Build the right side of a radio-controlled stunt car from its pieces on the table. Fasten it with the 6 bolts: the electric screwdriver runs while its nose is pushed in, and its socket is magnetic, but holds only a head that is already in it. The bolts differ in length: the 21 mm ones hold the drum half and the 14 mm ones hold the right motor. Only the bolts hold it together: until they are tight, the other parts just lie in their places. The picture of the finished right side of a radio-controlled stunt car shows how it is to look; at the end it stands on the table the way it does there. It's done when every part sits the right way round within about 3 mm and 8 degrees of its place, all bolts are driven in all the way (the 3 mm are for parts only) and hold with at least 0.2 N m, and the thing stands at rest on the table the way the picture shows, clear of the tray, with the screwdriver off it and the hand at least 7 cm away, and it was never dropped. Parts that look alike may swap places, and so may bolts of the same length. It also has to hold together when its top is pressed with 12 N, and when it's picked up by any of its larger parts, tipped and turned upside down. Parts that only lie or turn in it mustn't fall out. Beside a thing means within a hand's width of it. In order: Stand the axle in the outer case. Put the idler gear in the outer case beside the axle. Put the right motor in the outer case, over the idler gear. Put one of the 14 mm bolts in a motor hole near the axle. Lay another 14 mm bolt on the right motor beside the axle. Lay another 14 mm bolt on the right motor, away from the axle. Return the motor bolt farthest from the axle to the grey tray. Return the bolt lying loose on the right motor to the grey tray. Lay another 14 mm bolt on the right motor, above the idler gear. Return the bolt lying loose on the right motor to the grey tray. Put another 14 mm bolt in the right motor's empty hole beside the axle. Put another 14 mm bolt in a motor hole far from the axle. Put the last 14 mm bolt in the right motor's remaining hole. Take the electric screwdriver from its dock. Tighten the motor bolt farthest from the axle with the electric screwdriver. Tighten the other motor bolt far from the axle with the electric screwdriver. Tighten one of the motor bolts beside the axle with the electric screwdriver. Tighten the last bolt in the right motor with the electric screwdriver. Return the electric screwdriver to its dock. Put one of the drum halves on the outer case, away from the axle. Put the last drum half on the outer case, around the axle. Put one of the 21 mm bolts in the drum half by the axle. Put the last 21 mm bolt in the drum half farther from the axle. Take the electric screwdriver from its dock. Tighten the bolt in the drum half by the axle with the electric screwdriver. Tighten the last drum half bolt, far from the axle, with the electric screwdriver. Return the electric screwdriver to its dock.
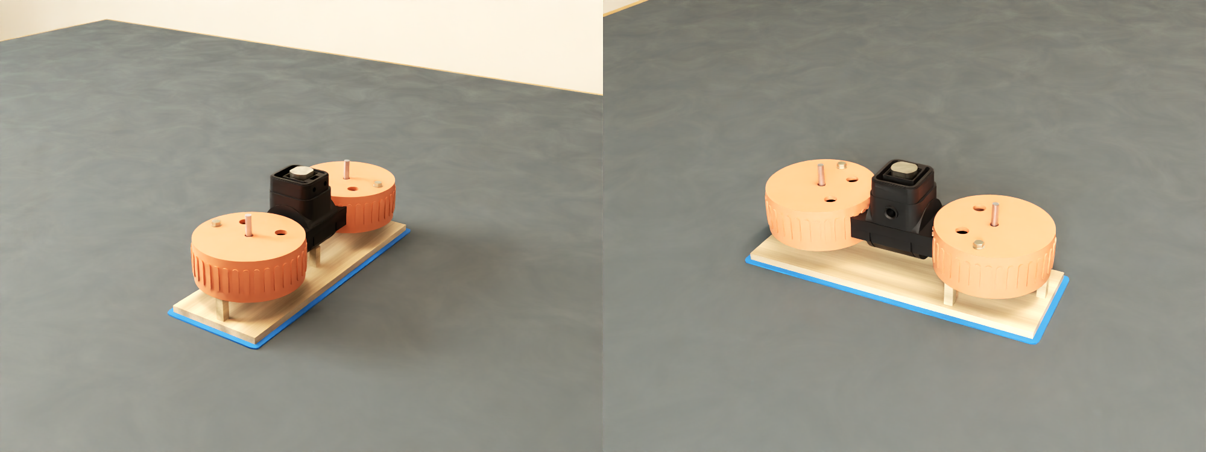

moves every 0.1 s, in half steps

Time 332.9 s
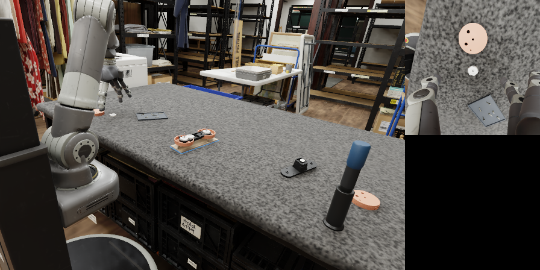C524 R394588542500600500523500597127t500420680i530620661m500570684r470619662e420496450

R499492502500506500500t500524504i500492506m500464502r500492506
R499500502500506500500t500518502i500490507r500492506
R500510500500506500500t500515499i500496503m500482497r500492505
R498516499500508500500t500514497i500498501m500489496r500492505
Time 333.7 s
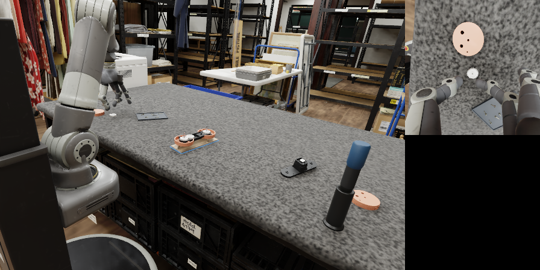C524 R394593542500600500535500594022t500469673i530604672m500515670r470599675e420496451

R500518500500506500500t500491498i500517487m500519498r500522485
R499520502500506500500t500495492i500520486m500516491
R497520501t500496488i500518486m500514491
R498518499500502500500t500499492i500509493m500512498r500509492
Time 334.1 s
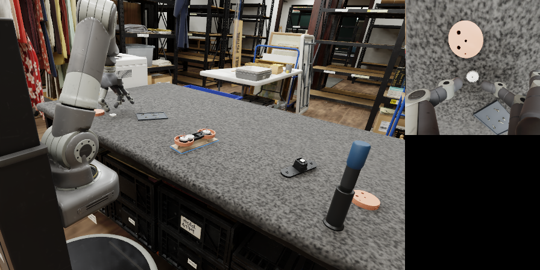C524 R394597542500600500538500593038t500467664i530622659m500529662r470621660e420497453

R501514498t500499492m500502497
R502510501t500500495
R500504500t500500497m500498497
Rt500498501m500498499
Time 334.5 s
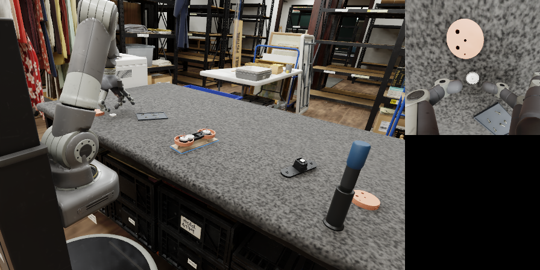C524 R394599542500600499538501592039t500468657i530625657m500531660r470624657e420498454

Rt500501501m500499500
hold
Rt500501500
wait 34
R500504500
R500508500
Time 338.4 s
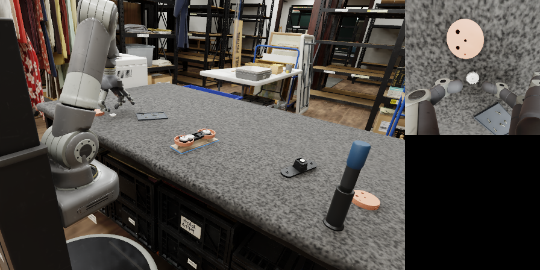C524 R394599542500600500538500592038t500468658i530625657m500530660r470624657e420498454

R502514501500502500500
R502518501
R502520501
R503522499
